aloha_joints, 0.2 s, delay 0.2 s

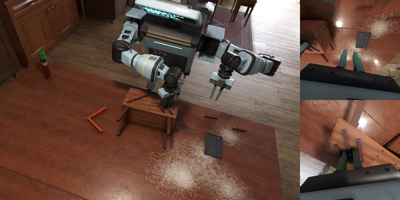R joints 123 -3 -92 79 -86 89 34, 474 94 163, 1 -1 -100, 74 -67 1, 18. L joints 119 80 -68 136 -89 91 -134, 406 329 253, 34 -5 -94, 17 99 0, 18. Torso joints 379. Base. Camera 1271 167 1019, -67 -14 -73, -30 95 9
[2.070, 1.398, -1.184, 2.371, -1.552, 1.588, -2.342, 0.17, 2.154, -0.053, -1.598, 1.375, -1.495, 1.556, 0.597, 0.16, 0.379, 0.000, 0.000, 0.000]

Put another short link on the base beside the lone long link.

[2.070, 1.399, -1.184, 2.371, -1.553, 1.588, -2.342, 0.17, 2.207, -0.053, -1.554, 1.366, -1.451, 1.608, 0.592, 0.16, 0.379, 0.000, 0.000, 0.000]
